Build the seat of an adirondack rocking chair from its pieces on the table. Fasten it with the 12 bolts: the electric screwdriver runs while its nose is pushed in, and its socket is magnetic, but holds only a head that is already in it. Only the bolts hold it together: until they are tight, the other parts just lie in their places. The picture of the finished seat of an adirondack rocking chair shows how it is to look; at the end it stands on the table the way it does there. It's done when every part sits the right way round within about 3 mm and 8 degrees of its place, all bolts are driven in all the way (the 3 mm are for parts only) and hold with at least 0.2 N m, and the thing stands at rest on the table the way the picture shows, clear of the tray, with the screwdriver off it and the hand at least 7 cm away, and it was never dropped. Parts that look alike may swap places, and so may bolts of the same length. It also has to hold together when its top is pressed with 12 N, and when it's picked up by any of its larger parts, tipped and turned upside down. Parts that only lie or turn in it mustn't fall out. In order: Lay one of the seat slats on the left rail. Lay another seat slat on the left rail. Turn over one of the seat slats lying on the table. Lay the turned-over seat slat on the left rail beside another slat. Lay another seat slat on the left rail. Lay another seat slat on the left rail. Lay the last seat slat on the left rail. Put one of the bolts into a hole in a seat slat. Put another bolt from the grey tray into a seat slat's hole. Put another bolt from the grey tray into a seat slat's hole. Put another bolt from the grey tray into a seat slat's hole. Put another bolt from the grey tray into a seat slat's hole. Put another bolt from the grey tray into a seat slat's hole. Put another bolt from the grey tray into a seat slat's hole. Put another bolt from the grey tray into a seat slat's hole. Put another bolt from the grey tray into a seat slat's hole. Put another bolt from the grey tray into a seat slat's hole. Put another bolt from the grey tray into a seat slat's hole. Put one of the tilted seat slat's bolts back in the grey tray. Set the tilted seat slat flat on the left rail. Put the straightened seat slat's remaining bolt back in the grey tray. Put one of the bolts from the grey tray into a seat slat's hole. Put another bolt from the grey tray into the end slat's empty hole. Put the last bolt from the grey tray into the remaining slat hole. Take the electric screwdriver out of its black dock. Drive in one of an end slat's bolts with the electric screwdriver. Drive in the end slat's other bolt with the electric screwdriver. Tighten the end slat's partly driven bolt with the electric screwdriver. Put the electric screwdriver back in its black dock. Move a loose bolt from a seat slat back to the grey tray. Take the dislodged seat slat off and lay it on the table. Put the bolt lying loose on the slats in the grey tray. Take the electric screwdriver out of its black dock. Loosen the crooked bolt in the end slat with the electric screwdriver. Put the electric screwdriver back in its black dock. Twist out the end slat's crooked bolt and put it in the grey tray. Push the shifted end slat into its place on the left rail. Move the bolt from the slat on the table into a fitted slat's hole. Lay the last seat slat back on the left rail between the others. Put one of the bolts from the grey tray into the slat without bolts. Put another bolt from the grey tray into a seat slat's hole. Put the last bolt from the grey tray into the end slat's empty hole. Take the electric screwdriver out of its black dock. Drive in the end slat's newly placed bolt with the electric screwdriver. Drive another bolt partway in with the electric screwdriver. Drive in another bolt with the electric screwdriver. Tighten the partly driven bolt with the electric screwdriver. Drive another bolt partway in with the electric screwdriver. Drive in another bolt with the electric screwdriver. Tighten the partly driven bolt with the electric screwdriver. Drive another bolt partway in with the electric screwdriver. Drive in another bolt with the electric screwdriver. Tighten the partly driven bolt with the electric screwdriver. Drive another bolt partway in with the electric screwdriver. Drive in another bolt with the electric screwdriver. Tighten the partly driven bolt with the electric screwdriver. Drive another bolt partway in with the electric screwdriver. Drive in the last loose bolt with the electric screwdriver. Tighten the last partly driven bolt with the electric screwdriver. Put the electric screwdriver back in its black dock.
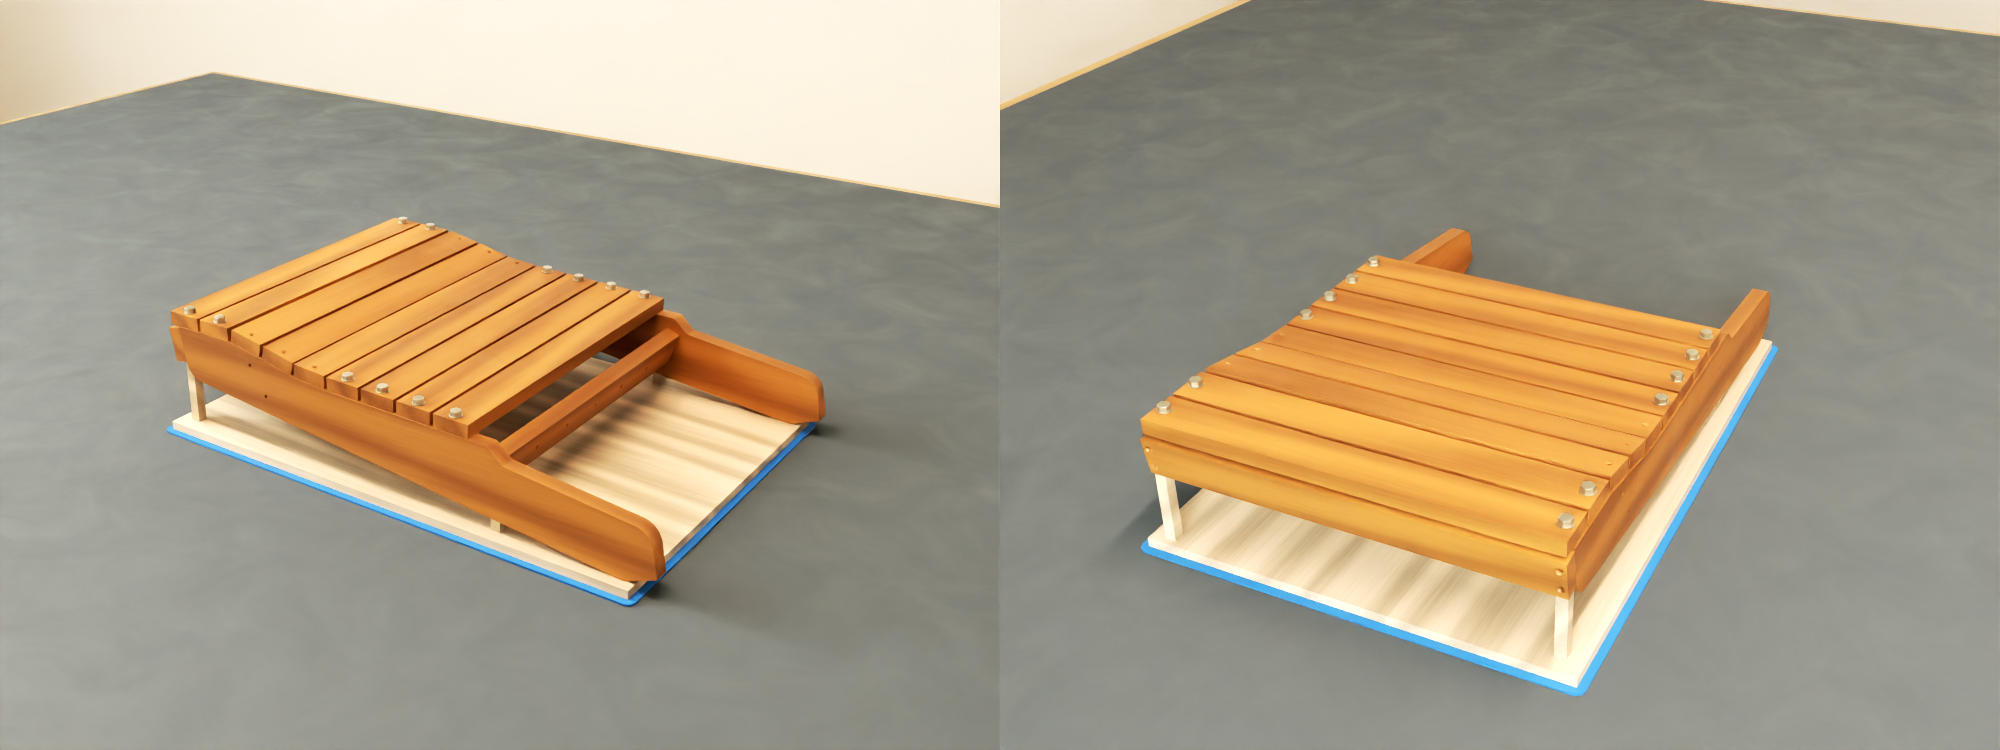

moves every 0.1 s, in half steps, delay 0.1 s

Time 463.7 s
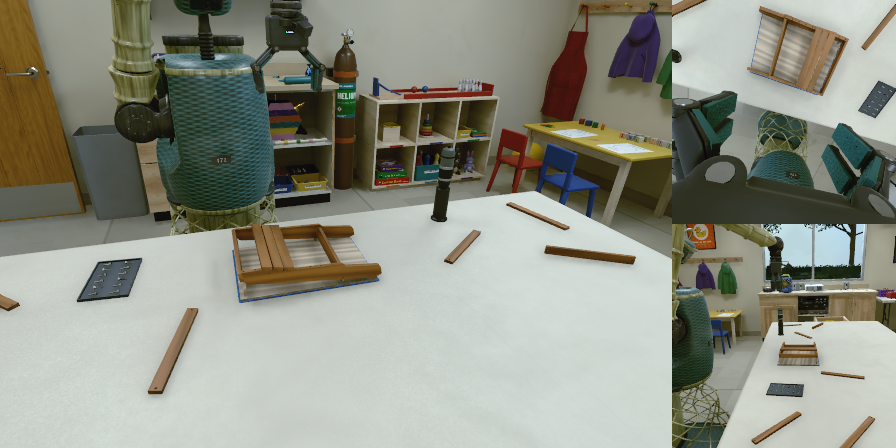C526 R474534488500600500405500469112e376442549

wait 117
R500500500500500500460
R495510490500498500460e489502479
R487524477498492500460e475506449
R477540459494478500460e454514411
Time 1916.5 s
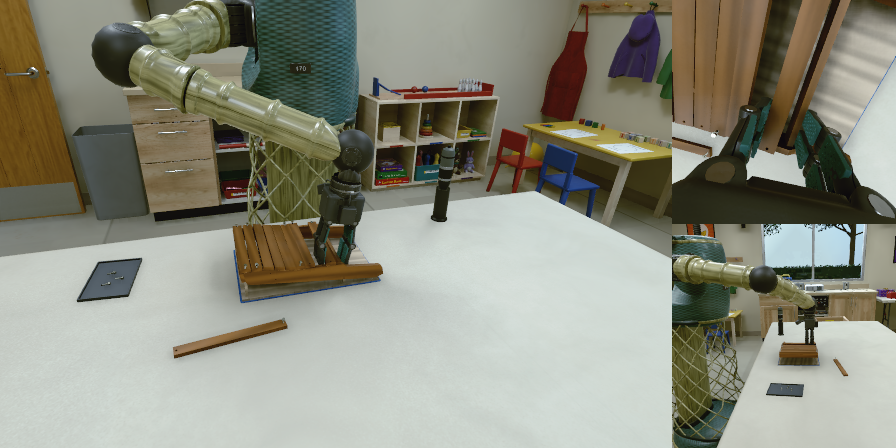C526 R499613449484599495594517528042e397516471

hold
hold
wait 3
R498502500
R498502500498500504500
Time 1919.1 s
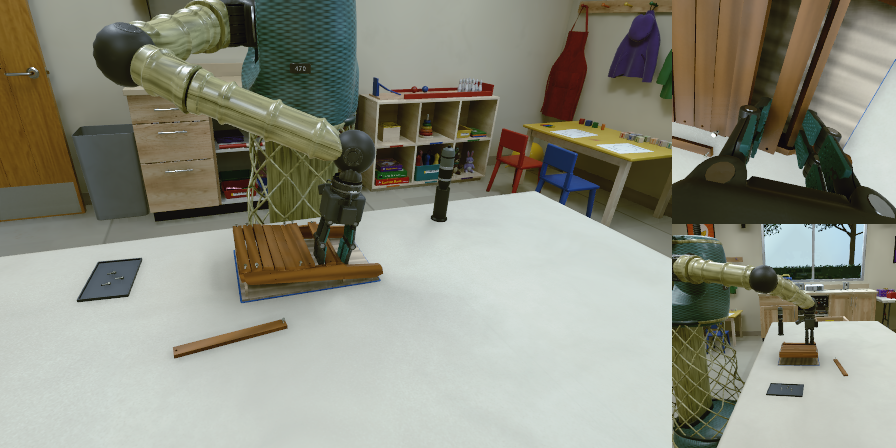C526 R499613449483598495594518528042e397516471

hold
hold
hold
hold
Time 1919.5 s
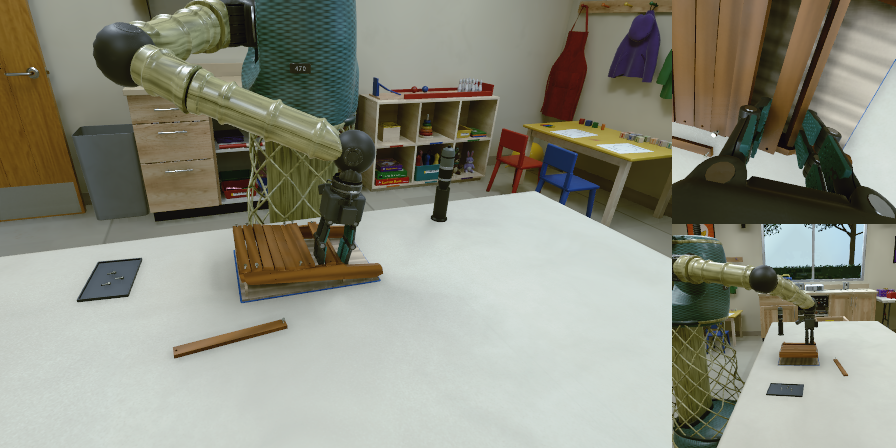C526 R499613449483598495594518528042e397516471

hold
hold
hold
hold
hold
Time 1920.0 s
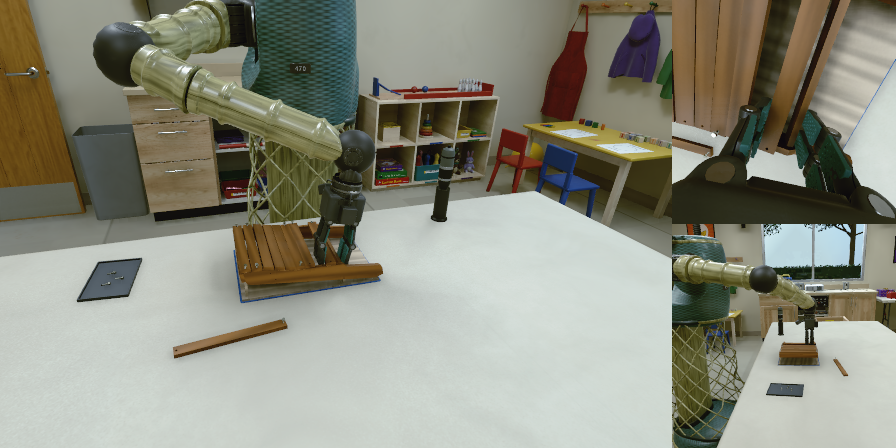C526 R499613449483598495594518528042e397516471

hold
hold
hold
hold
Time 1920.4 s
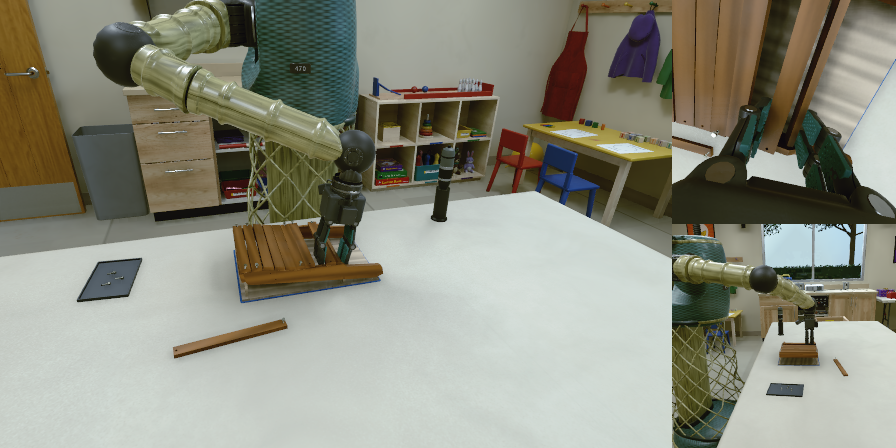C526 R499613449482598495594518528042e398516471

hold
hold
hold
hold
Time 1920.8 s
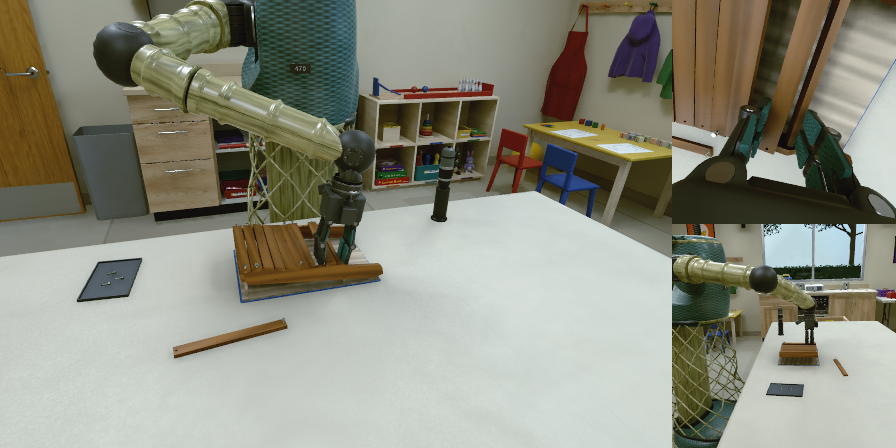C526 R499613449482598495594518528042e398516471

hold
hold
hold
hold
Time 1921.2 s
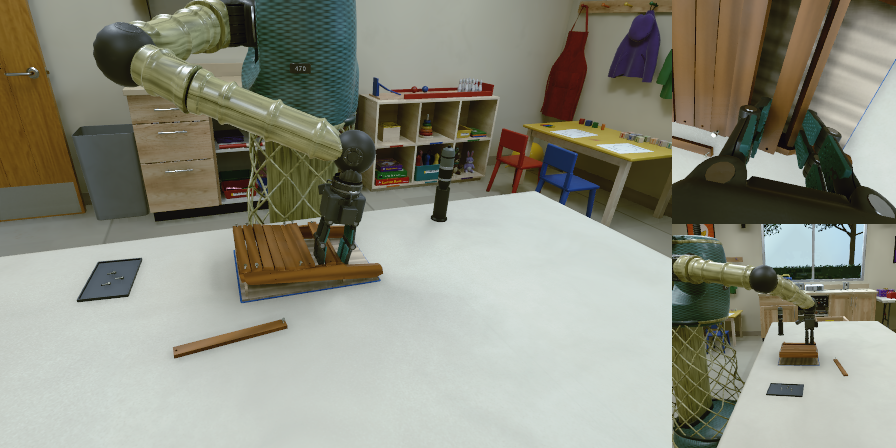C526 R499613449482598495594518528042e398516471

hold
hold
hold
hold
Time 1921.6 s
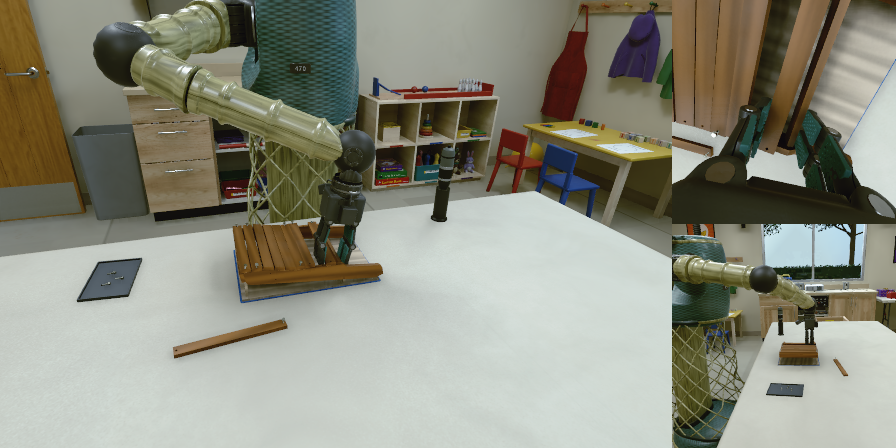C526 R499613449482598495594518528042e398516471

hold
R500502500500500502490
hold
hold
hold
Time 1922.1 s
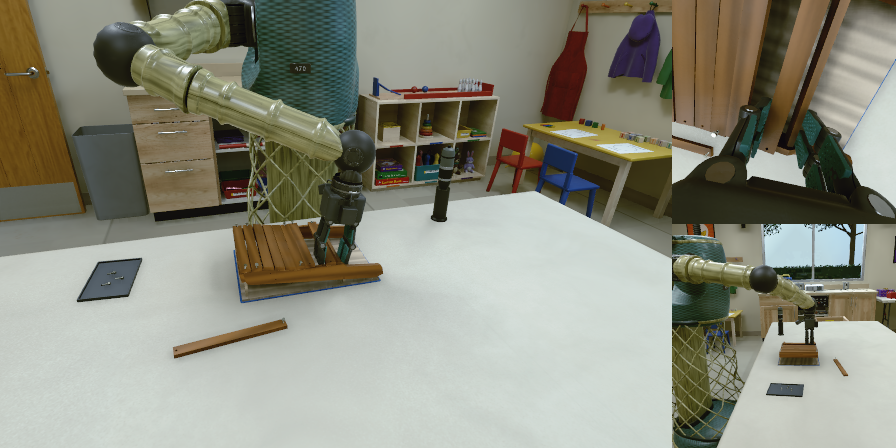C526 R499613449482598495594518528042e398516471

hold
hold
hold
hold
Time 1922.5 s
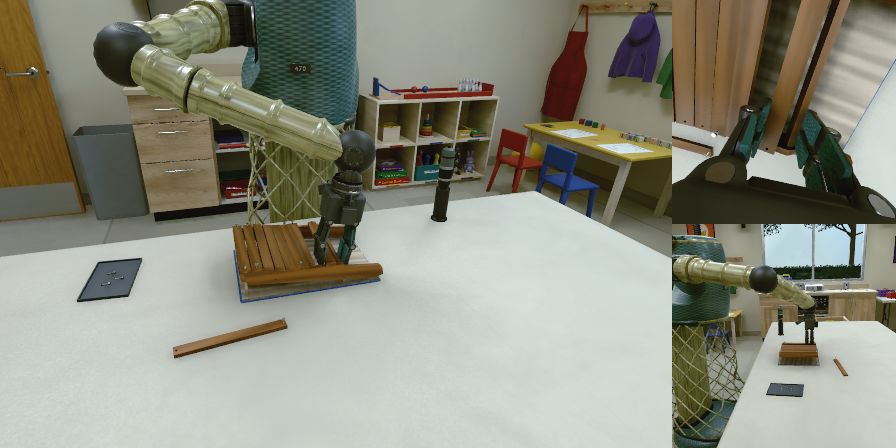C526 R499613449482598495594518528042e398516471

hold
hold
hold
hold
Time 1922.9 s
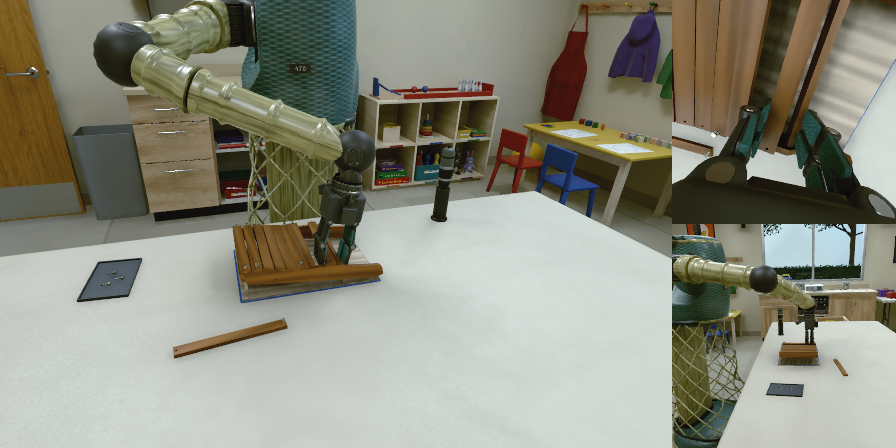C526 R499613449482598495594518528042e398516471

hold
hold
hold
hold
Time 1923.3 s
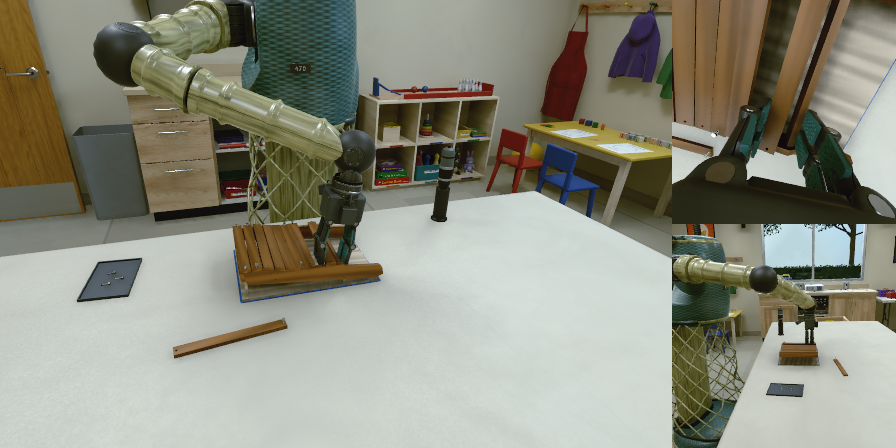C526 R499613449482598495594518527042e398516471

hold
R500502500500498500500
hold
hold
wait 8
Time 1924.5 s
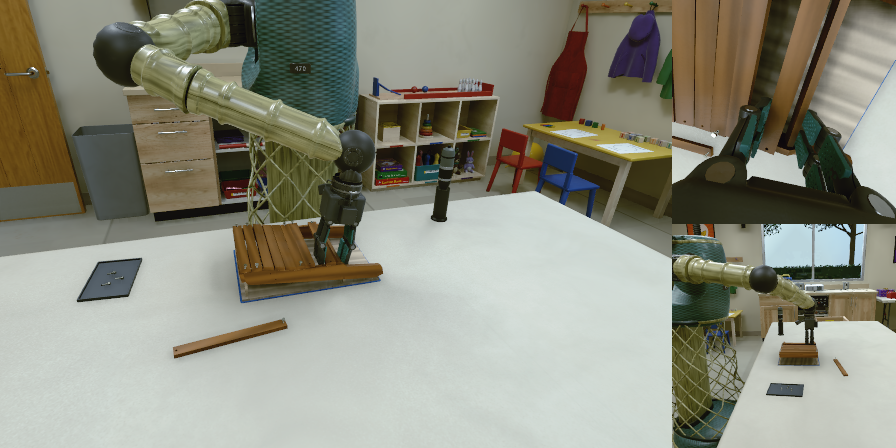C526 R499613449483598495594518528042e397516471

hold
hold
hold
hold
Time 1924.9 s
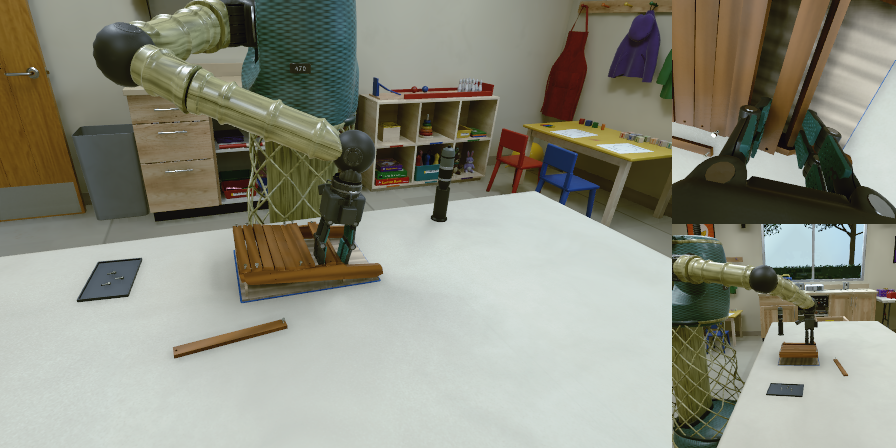C526 R499613449483598495594518528042e397516471

hold
hold
hold
hold
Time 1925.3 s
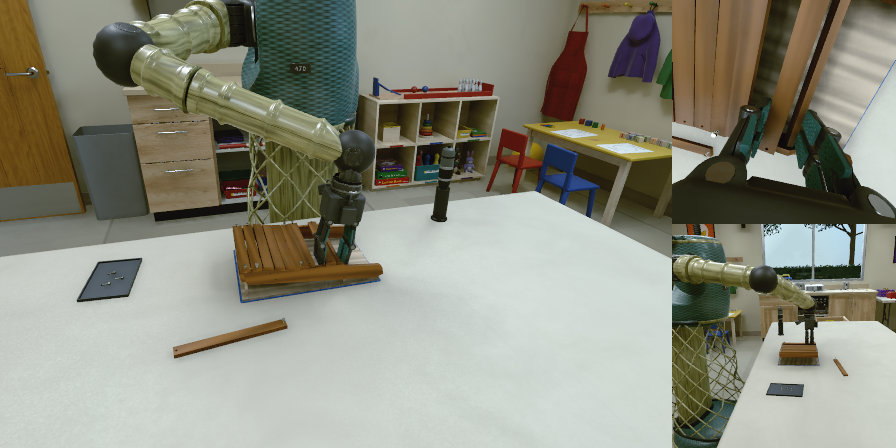C526 R499613449483598495594518528042e397516471

hold
hold
hold
hold
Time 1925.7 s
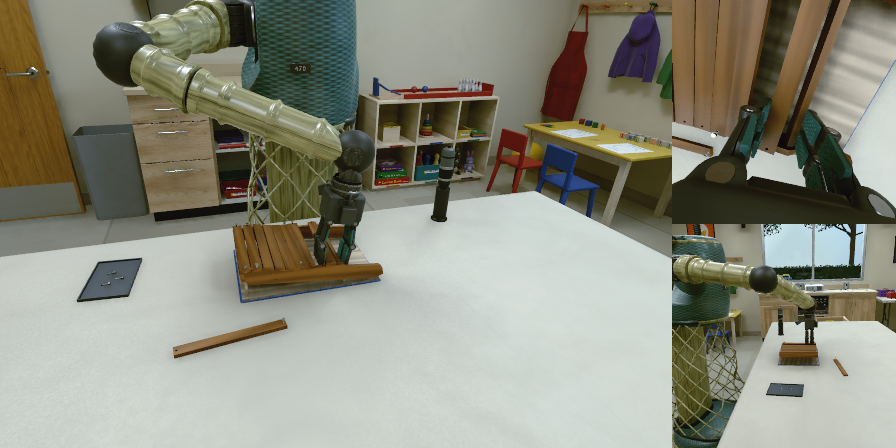C526 R499613449483598495594518528042e397516471

hold
hold
hold
hold
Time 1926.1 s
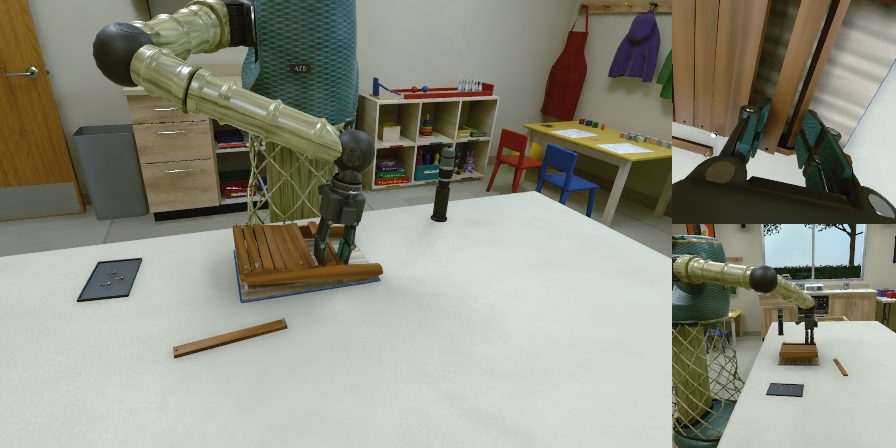C526 R499614449483598495594518528042e397516471

hold
hold
hold
hold
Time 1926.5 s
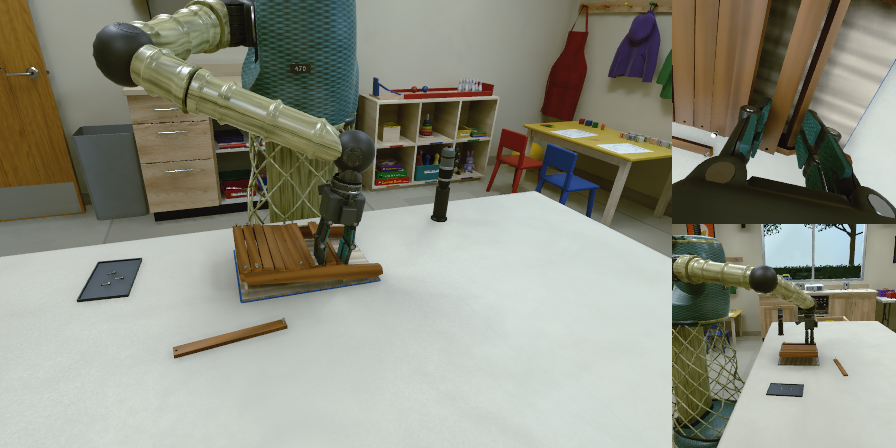C526 R499614449483598495594518528042e397516471

hold
hold
hold
R502500500
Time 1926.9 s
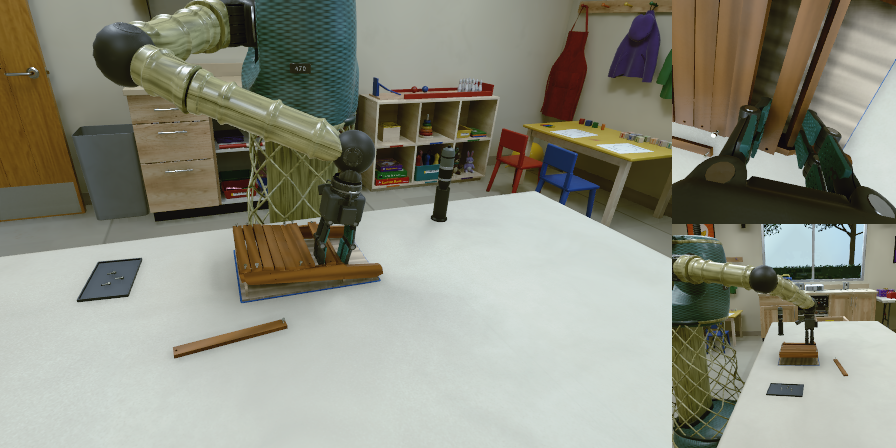C526 R499614449483598495594518528042e397516471

hold
hold
hold
hold
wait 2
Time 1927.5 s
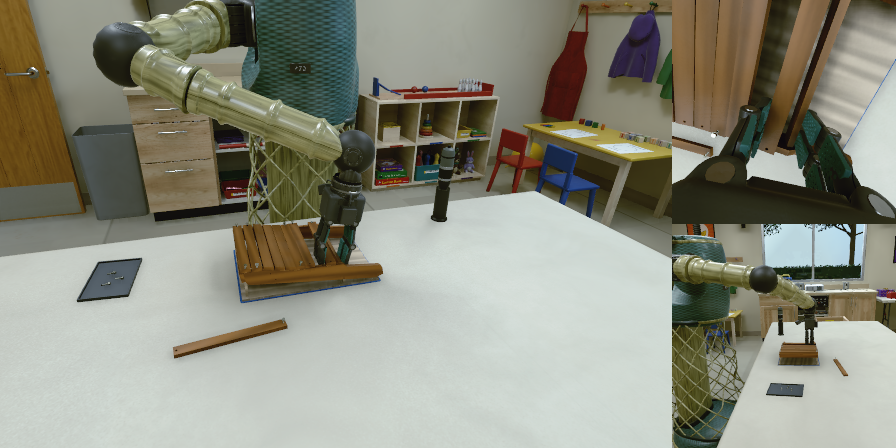C526 R499614449483598495594518528042e397516471

hold
hold
hold
hold
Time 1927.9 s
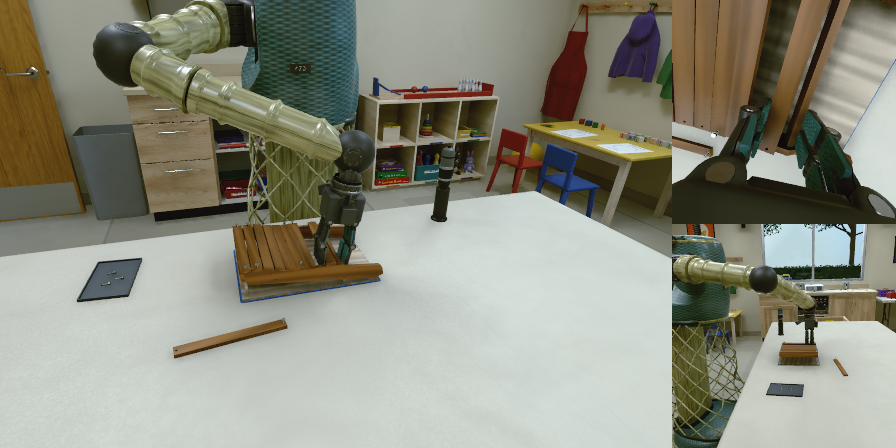C526 R499614449483598495594518528042e397516471

hold
hold
hold
hold
hold
